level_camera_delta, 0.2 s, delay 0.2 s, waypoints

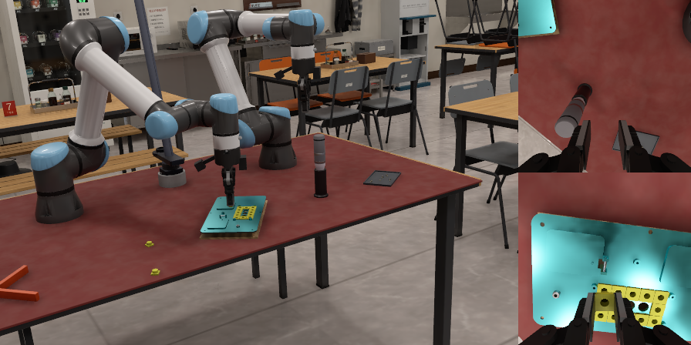R -121 574 1618, -2 100 0, -2 0 100, 19. L 128 372 1904, 1 100 -1, 20 1 98, 28. Camera 1427, -2 30 95, 100 6 0

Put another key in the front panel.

R535522516500514499495 L500500500499500500500
